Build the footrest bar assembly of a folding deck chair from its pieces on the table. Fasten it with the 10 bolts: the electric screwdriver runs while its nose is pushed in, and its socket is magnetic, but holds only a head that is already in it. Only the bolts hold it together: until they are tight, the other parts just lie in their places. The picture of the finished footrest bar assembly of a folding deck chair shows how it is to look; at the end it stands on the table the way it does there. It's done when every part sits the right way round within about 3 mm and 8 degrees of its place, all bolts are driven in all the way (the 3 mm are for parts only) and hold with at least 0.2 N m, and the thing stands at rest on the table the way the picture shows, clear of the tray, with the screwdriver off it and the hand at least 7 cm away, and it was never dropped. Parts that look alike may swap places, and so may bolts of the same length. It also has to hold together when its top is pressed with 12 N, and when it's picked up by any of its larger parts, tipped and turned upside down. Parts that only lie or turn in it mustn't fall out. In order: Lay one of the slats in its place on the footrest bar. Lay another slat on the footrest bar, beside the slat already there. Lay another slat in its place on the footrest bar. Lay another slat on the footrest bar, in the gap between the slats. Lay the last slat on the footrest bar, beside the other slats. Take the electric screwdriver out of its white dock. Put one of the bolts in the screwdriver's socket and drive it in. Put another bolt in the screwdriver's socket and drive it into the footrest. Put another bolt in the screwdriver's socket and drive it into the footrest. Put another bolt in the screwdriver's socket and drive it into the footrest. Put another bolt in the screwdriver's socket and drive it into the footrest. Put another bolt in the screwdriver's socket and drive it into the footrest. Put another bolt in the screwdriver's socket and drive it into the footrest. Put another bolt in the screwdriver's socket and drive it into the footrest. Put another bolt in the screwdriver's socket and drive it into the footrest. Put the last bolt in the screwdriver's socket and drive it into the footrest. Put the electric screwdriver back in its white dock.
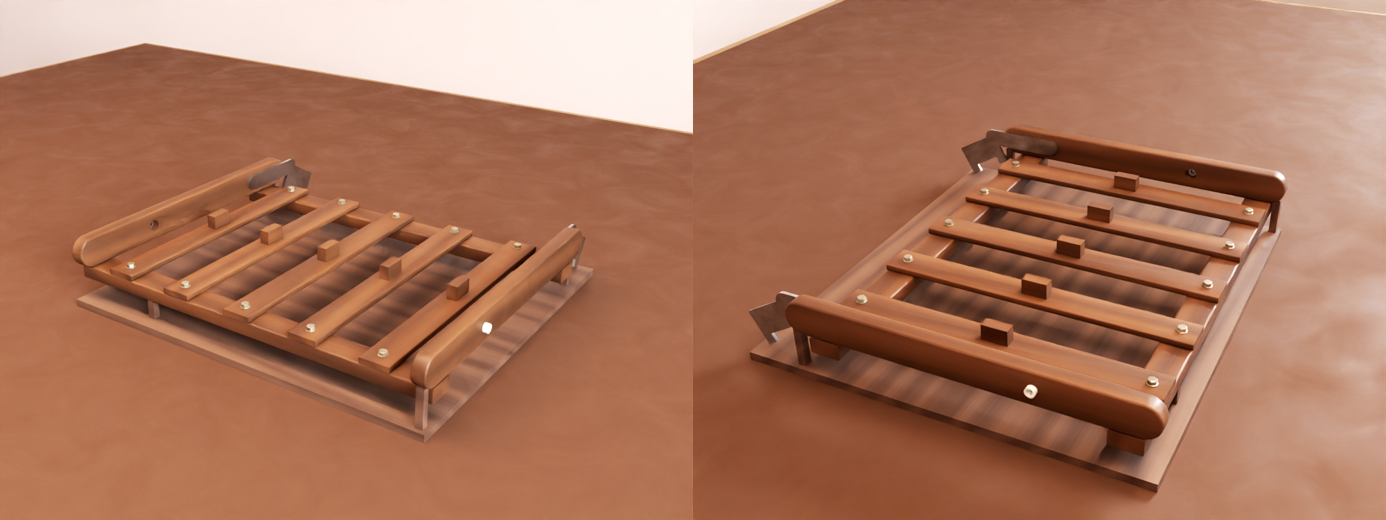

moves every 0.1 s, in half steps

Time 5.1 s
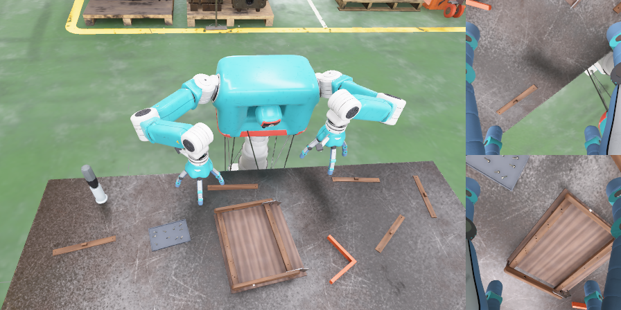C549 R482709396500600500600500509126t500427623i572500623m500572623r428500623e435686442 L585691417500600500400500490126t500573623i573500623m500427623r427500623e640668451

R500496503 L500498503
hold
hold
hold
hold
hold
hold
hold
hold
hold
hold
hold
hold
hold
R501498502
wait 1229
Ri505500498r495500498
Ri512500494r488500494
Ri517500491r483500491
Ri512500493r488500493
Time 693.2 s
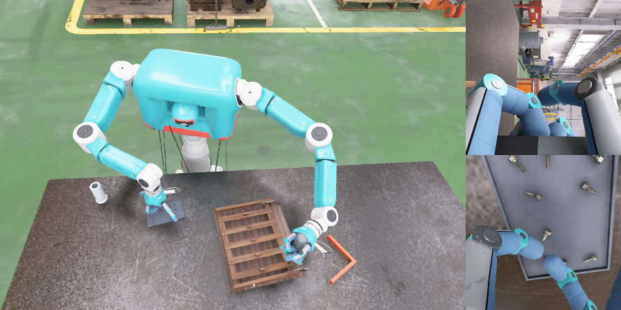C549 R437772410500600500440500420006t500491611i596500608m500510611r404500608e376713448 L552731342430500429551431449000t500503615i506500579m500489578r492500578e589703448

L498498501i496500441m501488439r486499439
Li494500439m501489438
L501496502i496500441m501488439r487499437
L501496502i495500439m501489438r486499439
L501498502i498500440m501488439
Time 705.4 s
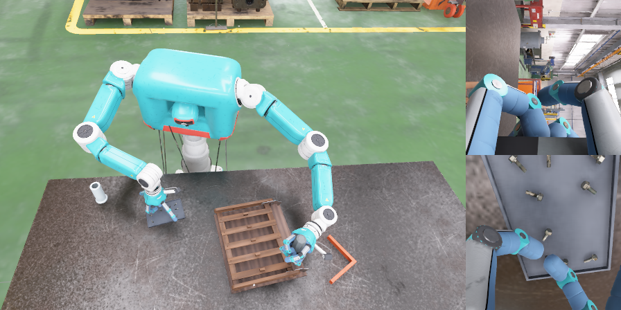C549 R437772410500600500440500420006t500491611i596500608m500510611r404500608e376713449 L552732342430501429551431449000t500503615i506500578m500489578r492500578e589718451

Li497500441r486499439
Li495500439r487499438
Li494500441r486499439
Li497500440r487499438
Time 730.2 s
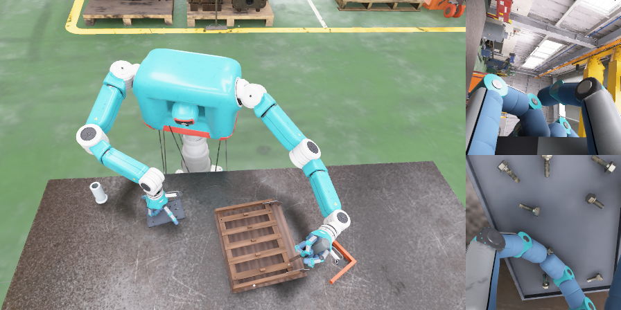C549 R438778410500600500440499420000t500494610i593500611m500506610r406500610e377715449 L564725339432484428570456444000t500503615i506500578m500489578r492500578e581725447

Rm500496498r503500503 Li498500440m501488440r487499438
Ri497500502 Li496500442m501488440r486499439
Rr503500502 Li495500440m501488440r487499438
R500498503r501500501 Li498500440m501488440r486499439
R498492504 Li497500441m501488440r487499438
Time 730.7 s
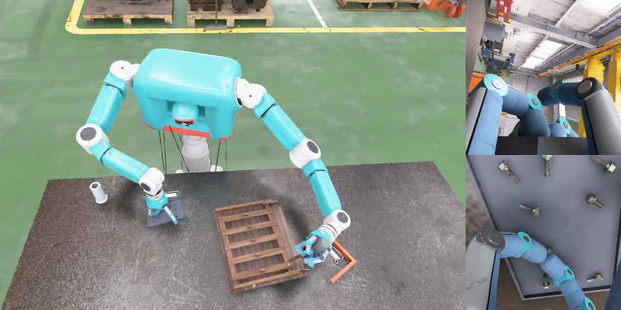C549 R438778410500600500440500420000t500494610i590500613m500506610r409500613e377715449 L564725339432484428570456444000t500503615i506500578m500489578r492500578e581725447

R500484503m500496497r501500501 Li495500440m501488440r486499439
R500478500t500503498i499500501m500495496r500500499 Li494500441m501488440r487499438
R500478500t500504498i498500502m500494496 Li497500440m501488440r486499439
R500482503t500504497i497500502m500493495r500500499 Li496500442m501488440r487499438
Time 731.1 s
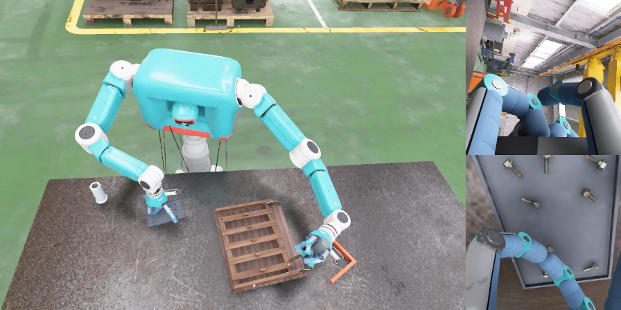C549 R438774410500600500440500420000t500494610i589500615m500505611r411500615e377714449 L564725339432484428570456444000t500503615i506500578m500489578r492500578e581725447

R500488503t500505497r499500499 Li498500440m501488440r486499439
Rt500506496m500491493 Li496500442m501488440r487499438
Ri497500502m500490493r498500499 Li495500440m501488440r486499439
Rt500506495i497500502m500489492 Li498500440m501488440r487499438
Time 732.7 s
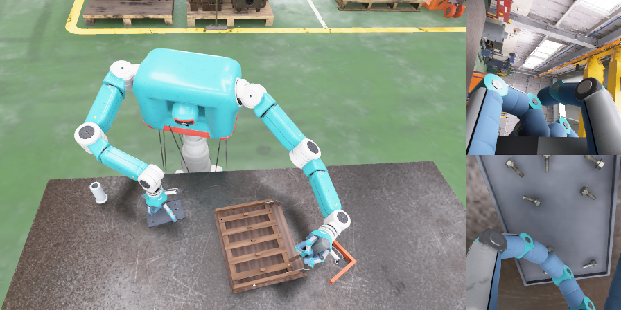C549 R438774410500600500440500420000t500495611i587500615m500505611r411500615e377713449 L564725339432484428570456444000t500503615i506500578m500489578r492500578e581725447

Rr497500497 Li497500440m501488440r486499439
Li496500442m501488440r487499438
Rr500500499 Li498500440m501488440r486499439
Rr501500501 Li496500442m501488440r487499438
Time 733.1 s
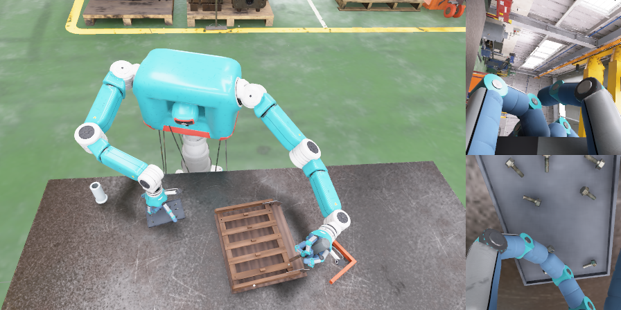C549 R438774410500600500440500420000t500496610i589500615m500505610r410500614e377713449 L564725339432484428570456444000t500503615i506500578m500489578r492500578e581725447

Li495500440m501488440r486499439
Li498500440m501488440r487499438
Li497500441m501488440r486499439
Li495500440m501488440r487499438
Li494500441m501488440r486499439
Li497500440m501488440r487499438
Li496500442m501488440r486499439
Li498500440m501488440r487499438
Li496500442m501488440r486499439
Li495500440m501488440r487499438
Li498500440m501488440r486499439
Li497500441m501488440r487499438
Li495500440m501488440r486499439
Li494500441m501488440r487499438
Li497500440m501488440r486499439
Rm500495497 Li496500442m501488440r487499438
Li498500440m501488440r486499439
Li496500442m501488440r487499438
Li495500440m501488440r486499439
Rt500503498 Li498500440m501489439r487499438
Li497500441m501489439r486499439
Li495500440m501489439r487499438
Li494500441m501489439r486499439
Li497500440m501489439r487499438
Li496500442m501488440r486499439
Li498500440m501488440r487499438
Li496500442m501488440r486499439
Li495500440m501488440r487499438
Rm500494496 Li498500440m501488440r486499439
Rt500504497i499500500r501500501 Li497500441m501488440r487499438
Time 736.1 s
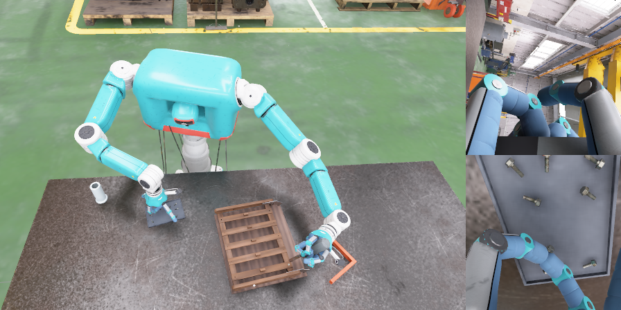C549 R438774410500600500440500420000t500496611i589500615m500504611r411500614e377713449 L564725339432484428570456444000t500503615i506500578m500489578r492500578e581725447

Ri499500501m500493495r502500501 Li495500440m501488440r486499439
Rt500505496i498500501m500492494 Li494500441m501489439r487499438
Rt500506496i497500502m500491493r502500501 Li497500440m501489439r486499439
Rt500506495i498500501m500490492r503500502 Li496500442m501489439r487499438
Rt500506496i497500502m500491493r503500502 Li498500440m501488440r486499439
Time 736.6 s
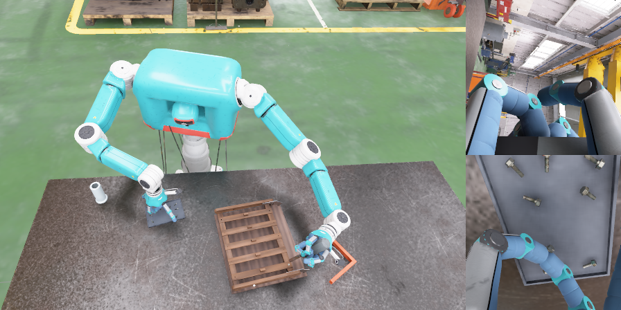C549 R438774410500600500440500420000t500496611i586500616m500504611r414500616e377713449 L564725339432484428570456444000t500503615i506500578m500489578r492500578e581725447

Rt500503498i499500501m500495496r502500501 Li496500442m501488440r487499438
Ri501500499r499500499 Li495500440m501488440r486499439
Ri503500498r497500498 Li498500440m501489439r487499438
Rm500494496 Li497500441m501489439r486499439
Rt500504497m500493495 Li495500440m501489439r487499438
Li494500441m501489439r486499439
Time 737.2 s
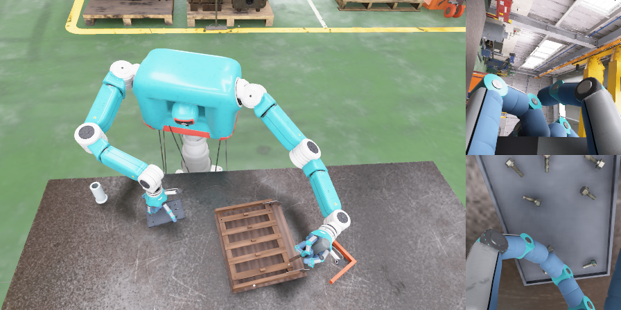C549 R438774410500600500440500420000t500496611i587500615m500504611r413500615e377713449 L564725339432484428570456444000t500503615i506500578m500489578r492500578e581725447

Rt500505496i499500501m500492494r501500501 Li497500440m501489439r487499438
Rt500503497i499500500m500494496r500500501 Li496500442m501488440r486499439
Ri500500499r499500500 Li498500440m501488440r487499438
Ri501500499r499500499 Li496500442m501488440r486499439
Rt500504497m500494495r497500498 Li495500440m501489439r487499438
Rt500505497m500493495 Li498500440m501489439r486499439
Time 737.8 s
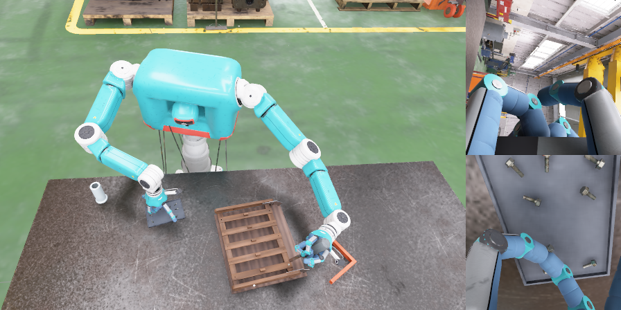C549 R438774410500600500440500420000t500495611i588500615m500504611r412500616e377713449 L564725339432484428570456444000t500503615i506500578m500489578r492500578e581725447

Rt500505496i499500501m500492494 Li497500441m501489439r487499438
Rt500504497m500494495 Li495500440m501489439r486499439
Rm500494496 Li494500441m501489439r487499438
Ri501500500r499500499 Li497500440m501489439r486499439
Ri501500499 Li496500442m501489439r487499438
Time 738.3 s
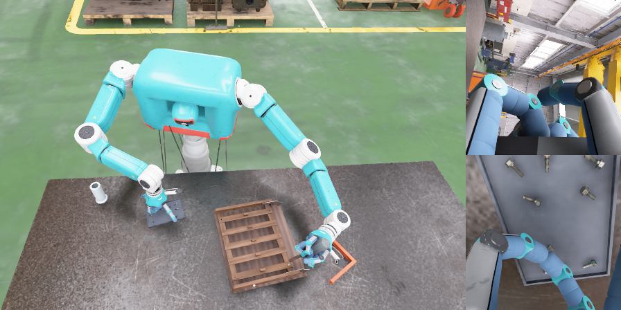C549 R438774410500600500440500420000t500496611i588500615m500504611r410500614e377713449 L564725339432484428570456444000t500503615i506500578m500489578r492500578e581725447

Rr499500499 Li498500440m501489439r486499439
Ri503500498 Li496500442m501489439r487499438
Li495500440m501489439r486499439
Li498500440m501489439r487499438
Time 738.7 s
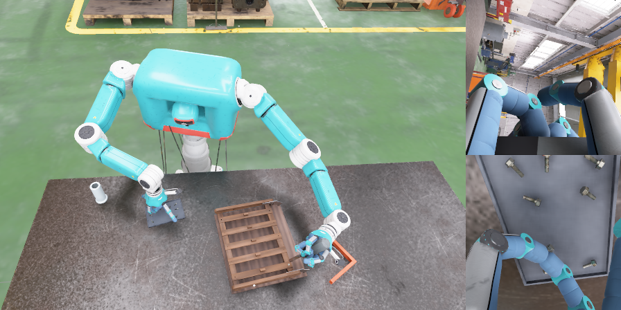C549 R438774410500600500440500420000t500496611i589500615m500504611r411500615e377713449 L564725339432484428570456444000t500503615i506500578m500489578r492500578e581725447

Li497500441m501489439r486499439
Li495500440m501489439r487499438
Li494500441m501489439r486499439
Li497500440m501489439r487499438
Li496500442m501488440r486499439
L495492503i498500440m501488440r487499438
L486488505503502500500i496500442m501488440r486499439
L472482505506504501500i495500440m501489439r487499438
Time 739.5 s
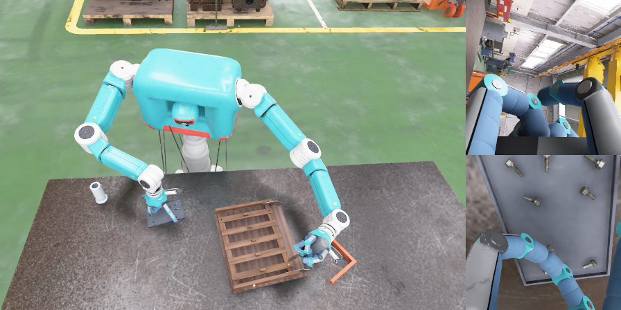C549 R438774410500600500440500420000t500496611i591500613m500504611r411500615e377713449 L563725339432484428570457443000t500503615i506500578m500489578r492500578e582725447

L452478509510506500500i498500440m501489439r486499439
L432474511514508502500i497500441m501489439r487499438
L419472513515510504500i495500440m501489439r486499439
L412474513517512503500i494500441m501489439r487499438
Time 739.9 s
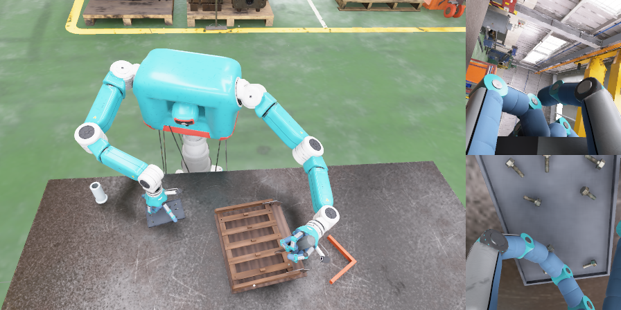C549 R438774410500600500440500420000t500496611i591500613m500504611r411500614e377713449 L549720341428488431568464436000t500503615i506500578m500489578r492500578e585724450

L407478514517514503500i497500440m501489439r486499439
L407478517518514505500i496500442m501489439r487499438
L407478517518512505500i498500440m501489439r486499439
L404484513517512503500i496500442m501489439r487499438
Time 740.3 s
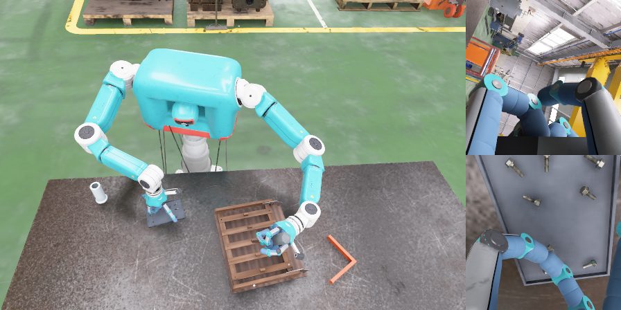C549 R438774410500600500440500420000t500496611i591500613m500504611r411500614e377713449 L528717343422493437562475426000t500503615i506500578m500489578r492500578e584720448

L400492511517514503500i495500440m501489439r486499439
L399496512518514505500i498500440m501489439r487499438e474486470
R501492502499500498500 L400498514518512505500i497500441m501489439r486499439
R503482500497502495500 L403502519518512505500i495500440m501489439r487499438
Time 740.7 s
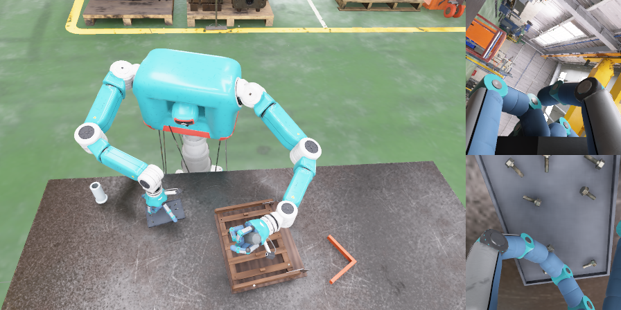C549 R438773410500600500440500420000t500496611i591500613m500504611r410500614e377713449 L506717345417497445555488417000t500503615i506500578m500489578r492500578e579718442

R507470500490506490500 L404506521518514505500i494500441m501489439r486499439
R512452499483510480500 L402508520518514505500i497500440m501489439r487499438
R518440497477514470500 L399508517515512504500i496500442m501489439r486499439
R525436494470516460500 L399508517515512504500i498500440m501489439r487499438
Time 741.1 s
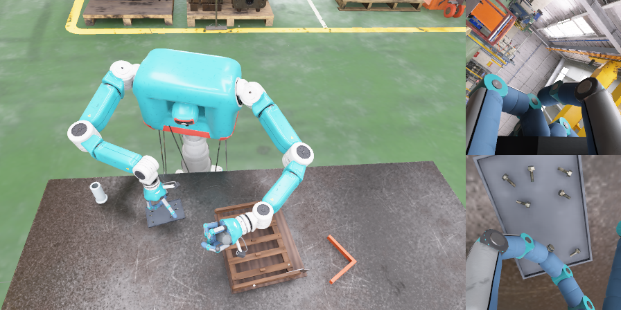C549 R440764409514598487434500425000t500496611i591500613m500504611r410500614e369712450 L484720349412499453547501412000t500503615i506500578m500489578r492500578e570718435

R531440493467518452500t500505497m500493495 L403512514518512505500i496500442m501489439r486499439
R535458488466520448500t500505496m500492494r499500499e453536530 L405516515518512505500i495500440m501489439r487499438
R536478482469520449500t500506495i499500500m500491493 L411520516515512504500i498500440m501489439r486499439
R537490476476514458500t500504497m500494496 L426518513514510502500i497500441m501489439r487499438
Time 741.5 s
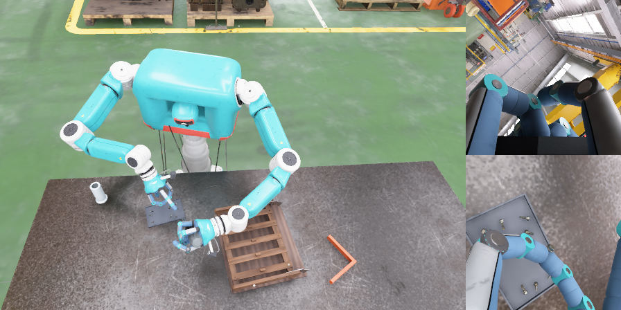C549 R449755405545580461425509434000t500496611i590500614m500504611r411500615e360720456 L463724352408500462538514408000t500503615i506500578m500489578r492500578e557720429

R532494473482510471500i501500499 L442514509511508502500i495500440m501489439r486499439
R527498472489506484500m500493495r497500497 L463508506507506500500i494500441m501489439r487499438
R520498473494502492500t500505496m500492494 L479504508504504499500i497500440m501489439r486499439
R512498479r497500498 Li496500442m501489439r487499438
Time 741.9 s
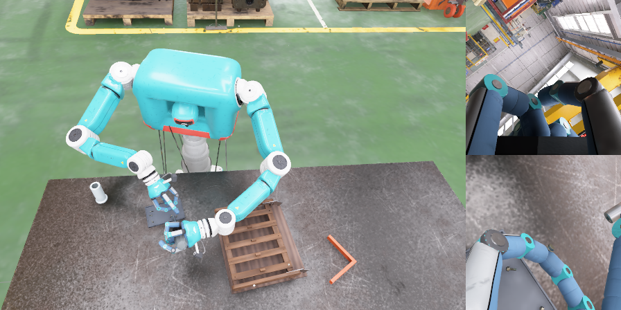C549 R455755398554569452424515437000t500496611i588500615m500504612r412500616e363726458 L453727353406501467533520408000t500503615i506500578m500489578r492500578e549721427

R508496487t500506495i502500498m500491493 Li498500441m501489439r486499439
Rm500490492r498500498 Li496500442m501489439r487499438
Rt500507494i502500499r499500499 Li495500440m501489439r486499439
Rt500508494m500489491 Li498500440m501489439r487499438
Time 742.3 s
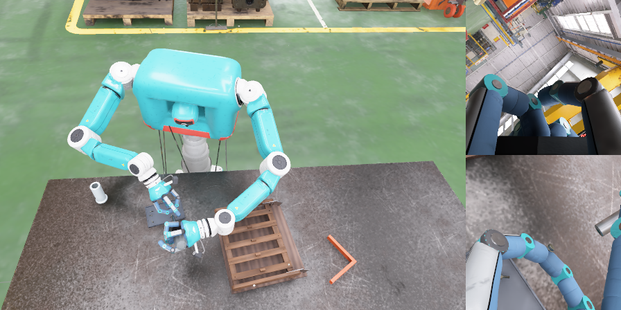C549 R456754396554569452424515436000t500496611i587500616m500504612r411500614e364725457 L453727353406501467533520408000t500503615i506500578m500489578r492500578e549721427

Rt500508493i502500499m500488490r504500502 Li497500441m501489439r486499439
Rr505500503 Li495500440m501489439r487499438
Rt500505496m500492494 Li494500441m501489439r486499439
Rt500504497i501500499m500494496r501500501 Li497500440m501489439r487499438
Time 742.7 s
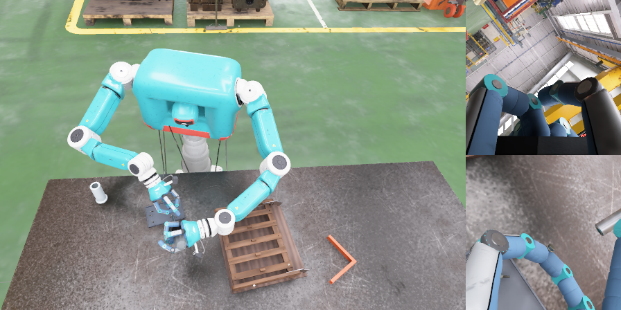C549 R456755396554569452424515436000t500496612i588500616m500504612r415500616e364726457 L453727353406501467533520408000t500503615i506500578m500489578r492500578e549721427

Ri503500497r498500499 Li496500442m501489439r486499439
Ri504500497m500493495 Li498500441m501489439r487499438
Rt500505496 Li496500442m501489439r486499439
Rm500492494 Li495500440m501489439r487499438
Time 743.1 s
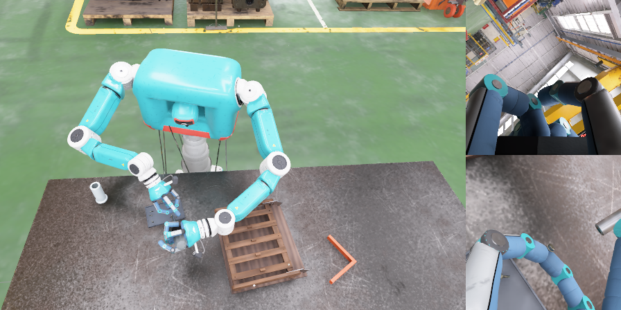C549 R456755396554569452424515436000t500496612i589500615m500504612r413500616e364726457 L453727353406501467533520408000t500503615i506500578m500489578r492500578e549721427

Rt500506495i501500499m500491493r501500500 Li498500440m501489439r486499439
Rr501500501 L498496501i497500441m501489439r487499438
Rt500507495m500490492r502500501 Li495500440m501489439r486499439
Rt500507494i498500502m500489491r502500501 Li494500441m501489439r487499438
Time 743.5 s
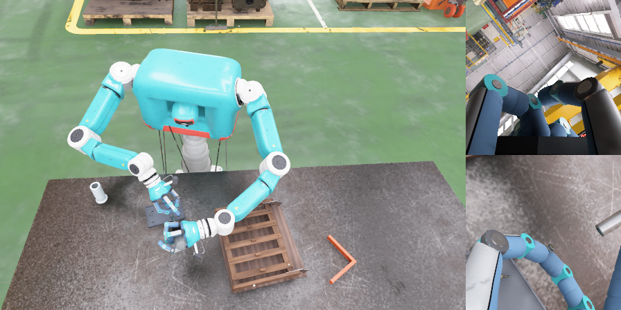C549 R456755396554569452424515436000t500496612i590500614m500504612r414500616e364726457 L453727353406501467533520408000t500503615i506500578m500489578r492500578e549722427

Ri497500502 Li497500440m501489439r486499439
Rt500504497m500493495 Li496500442m501489439r487499438
Ri500500499m500494496r497500498 Li498500441m501489439r486499439
Ri501500499r496500497 Li496500442m501489439r487499438
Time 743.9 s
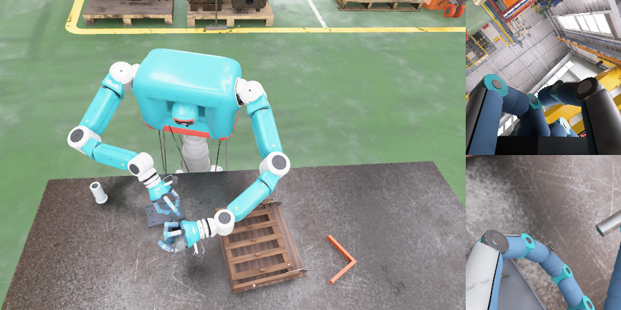C549 R456755396554569452424515436000t500496612i587500616m500504612r415500617e364726457 L453727353406501467533520408000t500503615i506500578m500489578r492500578e549721427

Ri502500498r495500497 Li495500440m501489439r486499439
Rm500493495 Li498500440m501489439r487499438
Rt500505496i501500500r499500499 Li497500441m501489439r486499439
Ri499500501m500492494r501500501 Li495500440m501489439r487499438
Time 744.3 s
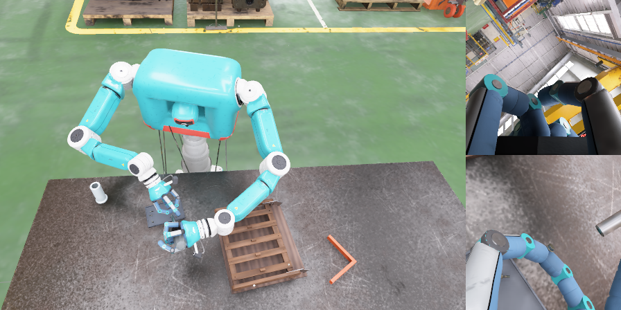C549 R456755396554569452424515436000t500496612i589500614m500504612r411500614e364726457 L453727353406501467533520408000t500503615i506500578m500489578r492500578e549721427

Rm500491493r502500502 Li494500441m501489439r486499439
Rt500506495r502500502 Li497500440m501489439r487499438
Rt500504497i499500501m500494496r502500501 Li496500442m501489439r486499439
Ri501500499m500495496r498500498 Li498500441m501489439r487499438
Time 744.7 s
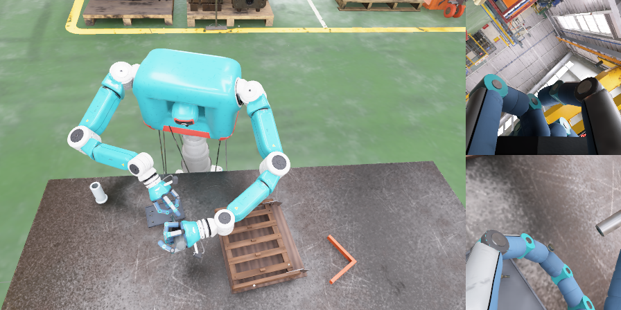C549 R456755396554569452424515436000t500496612i588500615m500504612r413500616e364726457 L453727353406501467533520408000t500503615i506500578m500489578r492500578e549721427

Ri502500498r497500498 Li496500442m501489439r486499439
Ri503500498m500494496 Li495500440m501489439r487499438
Ri502500499m500493495 Li498500440m501489439r486499439
Rt500505496r499500499 Li497500441m501489439r487499438
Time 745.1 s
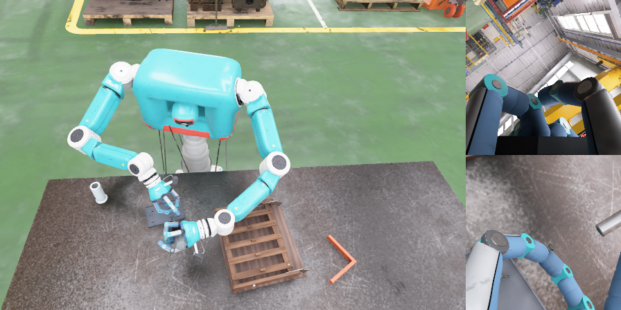C549 R456755396554569452424515436000t500496612i590500613m500504612r409500614e364726457 L453727353406501467533520408000t500503615i506500578m500489578r492500578e549721427

Ri498500501m500492494 Li495500440m501489439r486499439
Ri499500501 Li494500441m501489439r487499438
Rt500504497m500494496 Li497500440m501489439r486499439
Rm500495496r497500497 Li496500442m501489439r487499438
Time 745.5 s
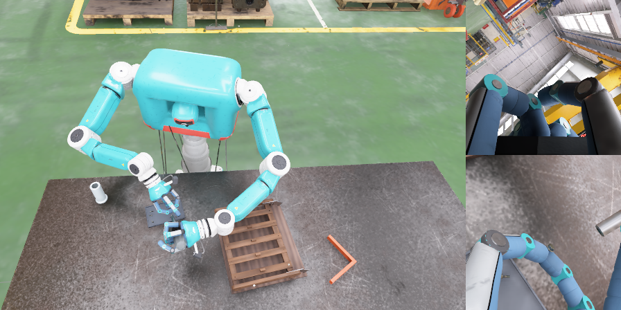C549 R456755396554569452424515436000t500496612i590500614m500504612r411500615e364726457 L453727353406501467533520408000t500503615i506500578m500489578r492500578e549721427

Ri503500498r496500497 Li498500441m501489439r486499439
Rm500494496 Li496500442m501489439r487499438
Rm500493495 Li495500440m501489439r486499439
Rt500505496 Li498500440m501489439r487499438
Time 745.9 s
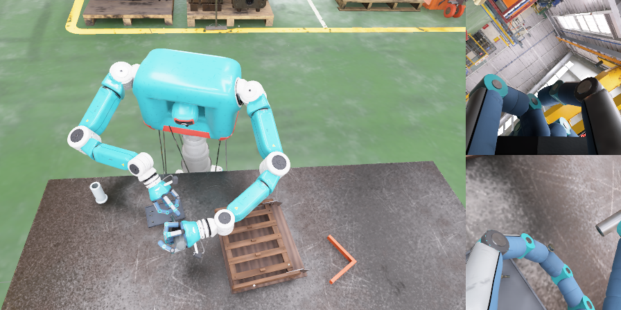C549 R456755396554569452424515436000t500496612i591500613m500504612r408500612e364726457 L453727353406501467533520408000t500503615i506500578m500489578r492500578e549721427

Ri501500499m500492494 Li497500441m501489439r486499439
Rm500493495r501500501 Li495500440m501489439r487499438
Rt500503497m500495496r501500500 Li494500441m501489439r486499439
Ri502500498r500500499 Li497500440m501489439r487499438
Ri503500497 Li496500442m501489439r486499439
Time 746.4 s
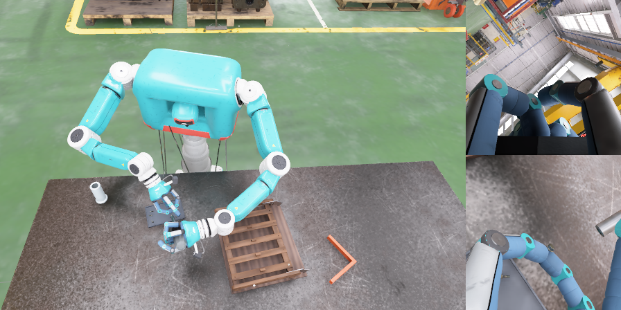C549 R456755396554569452424515436000t500496612i590500614m500504612r410500614e364726457 L453727353406501467533520408000t500503615i506500578m500489578r492500578e549721427

Rt500504497m500493495 Li498500441m501489439r487499438
Rt500505496i503500498m500492494 Li496500442m501489439r486499439
Rt500506496r497500498 Li495500440m501489439r487499438
Rt500506495i502500499m500491493r498500498 Li498500440m501489439r486499439
Rt500504497m500494496 Li497500441m501489439r487499438
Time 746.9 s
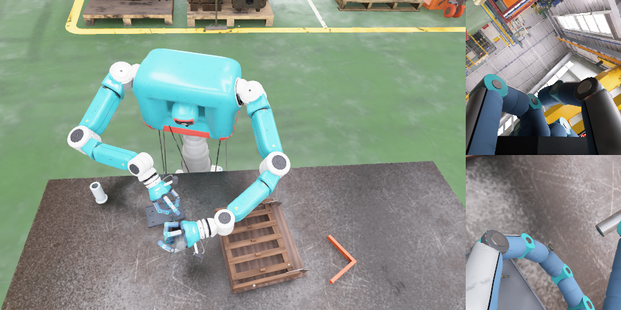C549 R456755396554569452424515436000t500496612i591500613m500504612r410500614e364726457 L453727353406501467533520408000t500503615i506500578m500489578r492500578e549721427

Ri501500499m500495496r498500498 Li495500440m501489439r486499439
Rr496500497 Li494500441m501489439r487499438
Rm500494496r495500496 Li497500440m501489439r486499439
Ri499500500m500494495 Li496500442m501489439r487499438
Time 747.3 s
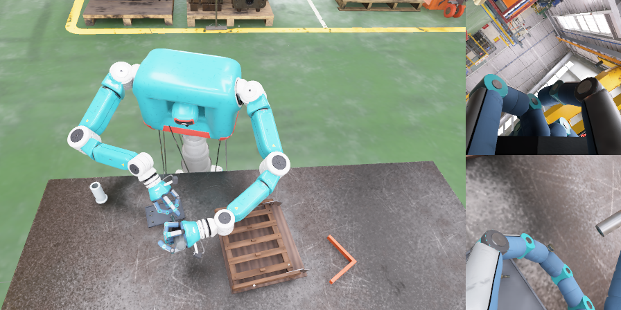C549 R456755396554569452424515436000t500496612i592500612m500504612r410500614e364726457 L453727353406501467533520408000t500503615i506500578m500489578r492500578e549721427

Ri499500501m500493495 Li498500441m501489439r486499439
Rt500505496i497500502m500492494r499500499 Li496500442m501489439r487499438
Ri497500502 Li495500440m501489439r486499439
Rt500504497i498500501m500494496 Li498500440m501489439r487499438
Rr497500498 Li497500441m501489439r486499439
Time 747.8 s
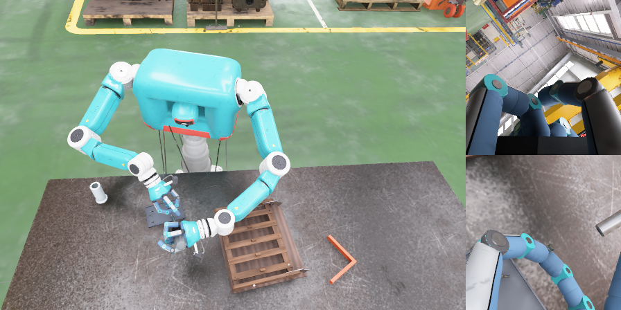C549 R456755396554569452424515436000t500496612i588500615m500504612r411500615e364726457 L453727353406501467533520408000t500503615i506500578m500489578r492500578e549721427

Ri502500499 Li495500440m501489439r487499438
Ri502500499r496500497 Li494500441m501489439r486499439
Li497500440m501489439r487499438
Rm500493495r499500499 Li496500442m501489439r486499439
Rt500505496m500493494 Li498500441m501489439r487499438
Rt500503497m500495496 Li496500442m501489439r486499439
Ri501500499r501500500 Li495500440m501488440r487499438
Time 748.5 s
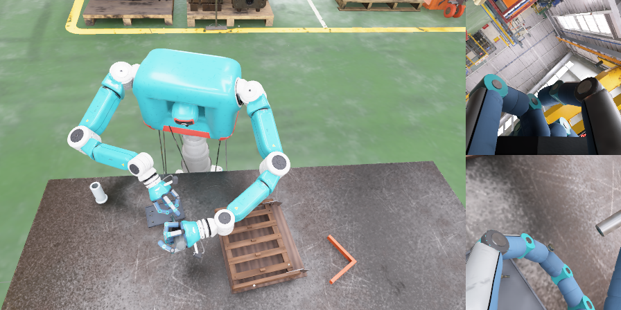C549 R456755396554569452424515436000t500496612i590500613m500504612r408500612e364726457 L453727353406501467533520408000t500503615i506500578m500489578r492500578e549721427

Rr501500501 Li498500440m501488440r486499439
Rt500504497m500494496r501500501 Li497500441m501488440r487499438
Rt500505497i499500500m500493495r502500501 Li495500440m501489439r486499439
Rt500505496i498500502m500492494r501500501 Li494500441m501489439r487499438
Ri497500502m500493494r502500501 Li497500440m501488440r486499439
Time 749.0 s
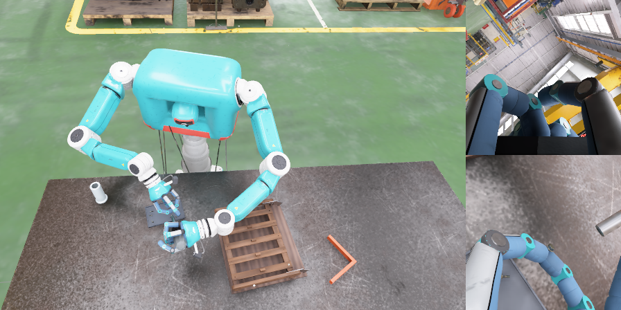C549 R456755396554569452424515436000t500496612i590500613m500504612r409500613e364726457 L453727353406501467533520408000t500503615i506500578m500489578r492500578e549721427

Rt500503497i499500501m500495496 Li496500442m501488440r487499438
Ri501500499r500500499 Li498500441m501488440r486499439
Rt500504497r498500499 Li496500442m501489439r487499438
Rm500494496 Li495500440m501489439r486499439
Rm500493495r500500501 Li498500440m501488440r487499438
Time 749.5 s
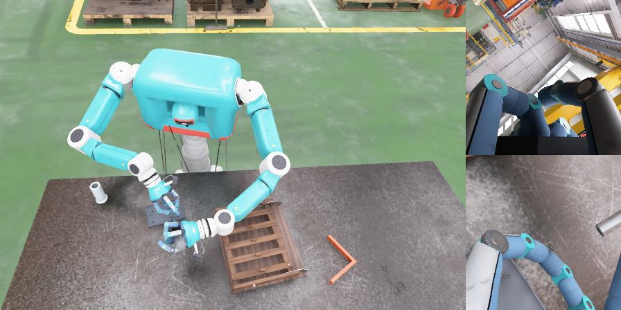C549 R456755396554569452424515436000t500496612i590500613m500504612r408500612e364726457 L453727353406501467533520408000t500503615i506500578m500489578r492500578e549721427

Ri499500500m500494496r501500500 Li497500441m501488440r486499439
Ri499500500m500495496r499500499 Li495500440m501489439r487499438
Ri501500500 Li494500441m501489439r486499439
Ri502500499r499500499 Li497500440m501488440r487499438
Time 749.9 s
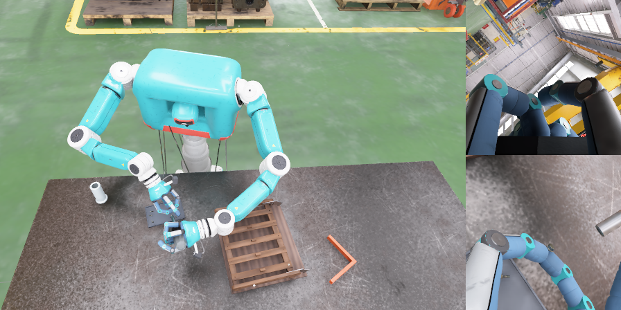C549 R456755396554569452424515436000t500496612i590500613m500504612r408500612e364726457 L453727353406501467533520408000t500503615i506500578m500489578r492500578e549721427

Li496500442m501488440r486499439
Ri501500499 Li498500441m501488440r487499438
Li496500442m501489439r486499439
Li495500440m501489439r487499438
Li498500440m501488440r486499439
Li497500441m501489439r487499438
Li495500440m501489439r486499439
Li494500441m501489439r487499438
Li497500440m501488440r486499439
Li496500442m501488440r487499438
Li498500441m501488440r486499439
Li496500442m501489439r487499438
